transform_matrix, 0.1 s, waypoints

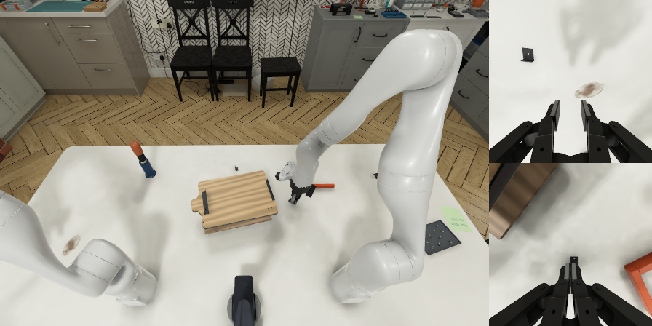R 365 -208 800, 0 0 -100, 84 -54 0, 1. L 177 686 861, -3 -16 -99, 82 -57 6, 33. Camera -84 -1 1581, 63 -1 -77, -1 -100 0
right matrix: 0.538 0.843 -0.002 0.365 0.843 -0.538 -0.001 -0.208 -0.002 -0.001 -1.000 0.800; gripper: 0.001
left matrix: 0.568 0.822 -0.032 0.177 0.810 -0.566 -0.156 0.686 -0.146 0.063 -0.987 0.861; gripper: 0.033

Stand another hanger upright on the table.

right matrix: 0.540 0.842 -0.009 0.365 0.842 -0.540 0.001 -0.208 -0.005 -0.008 -1.000 0.800; gripper: 0.000
left matrix: 0.620 0.785 -0.012 0.156 0.782 -0.619 -0.068 0.734 -0.061 0.033 -0.998 0.851
